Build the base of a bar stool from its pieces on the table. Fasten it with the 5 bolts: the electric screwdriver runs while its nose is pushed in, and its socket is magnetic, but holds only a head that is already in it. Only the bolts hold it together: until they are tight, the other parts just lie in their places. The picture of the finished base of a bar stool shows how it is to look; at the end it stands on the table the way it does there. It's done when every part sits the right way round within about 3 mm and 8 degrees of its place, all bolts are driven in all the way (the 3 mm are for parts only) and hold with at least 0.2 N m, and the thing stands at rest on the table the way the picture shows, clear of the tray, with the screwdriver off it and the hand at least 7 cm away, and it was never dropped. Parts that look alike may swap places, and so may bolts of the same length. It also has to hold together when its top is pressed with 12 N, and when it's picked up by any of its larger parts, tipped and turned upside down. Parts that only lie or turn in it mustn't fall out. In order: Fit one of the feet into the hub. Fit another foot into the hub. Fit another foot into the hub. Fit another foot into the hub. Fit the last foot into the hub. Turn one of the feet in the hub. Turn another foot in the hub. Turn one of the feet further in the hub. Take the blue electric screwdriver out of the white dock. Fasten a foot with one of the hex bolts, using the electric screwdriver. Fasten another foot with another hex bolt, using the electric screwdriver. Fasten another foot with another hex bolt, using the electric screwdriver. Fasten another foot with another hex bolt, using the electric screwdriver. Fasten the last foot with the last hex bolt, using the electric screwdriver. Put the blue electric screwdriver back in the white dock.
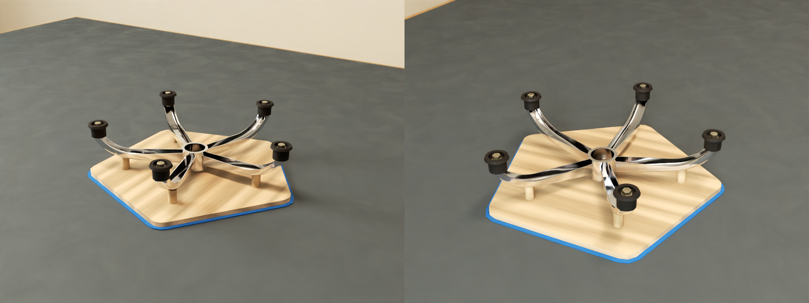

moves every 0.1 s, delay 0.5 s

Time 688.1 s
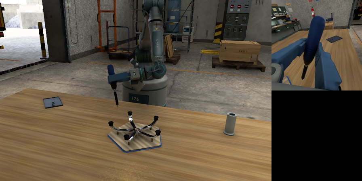C520 R469579507402517489497542591028e526488566

R521491476509487509500
R522491478508487509500
R520495481507488508500
R516499487506491506500
R511503492504494504500
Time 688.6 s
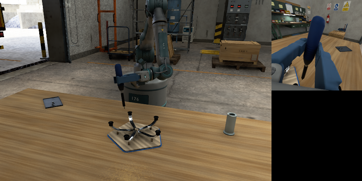C520 R478574493406507467469522593028e530490565

R505503496502496502500
R501502499
hold
hold
hold
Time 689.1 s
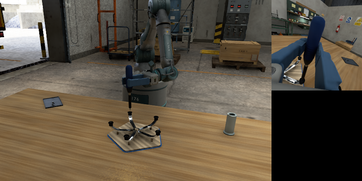C520 R489573482414501450450503586028e533491564

hold
hold
hold
hold
hold
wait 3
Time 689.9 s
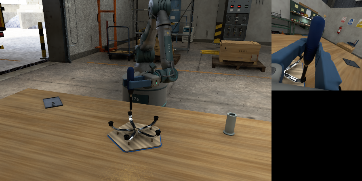C520 R490574482415500447447501585028e534492563

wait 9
R499498500
R498499499
R497499499
R497499499
hold
hold
hold
hold
hold
R499500501
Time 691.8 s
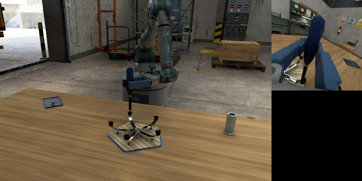C520 R489574480415500447447501585028e533493563

R499502501
R499503502
R500504502
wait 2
R499501501
R499502502
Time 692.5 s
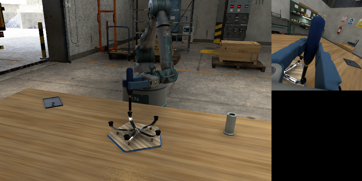C520 R489575480415500447447502585028e533493562

R499502502
hold
R499502501
hold
R499503502
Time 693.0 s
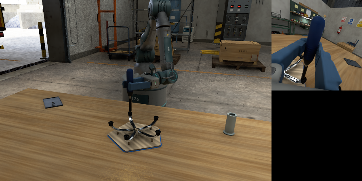C520 R489576480415500447447502585028e534494561

hold
hold
hold
hold
hold
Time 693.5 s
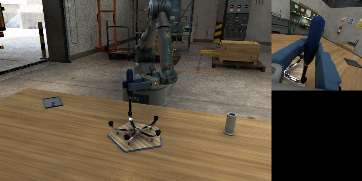C520 R489576480415500447447502585028e534494561

hold
R500501502
R500499502
R500497501
R499495501
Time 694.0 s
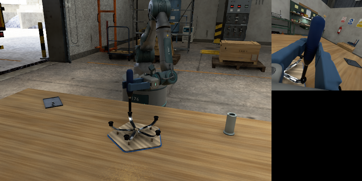C520 R489577480415500447447502585028e534494561

R499494502
R499494504
R498496504
R498497503
R499497503
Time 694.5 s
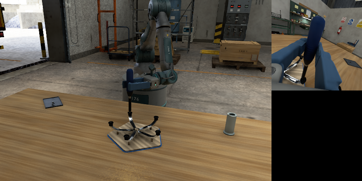C520 R489576480415500447447501585028e534494561

hold
hold
hold
hold
hold
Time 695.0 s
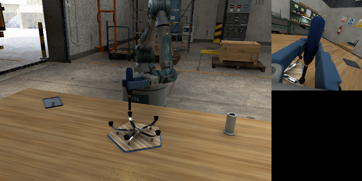C520 R488575481415500447447501585028e533493563

hold
hold
hold
hold
hold
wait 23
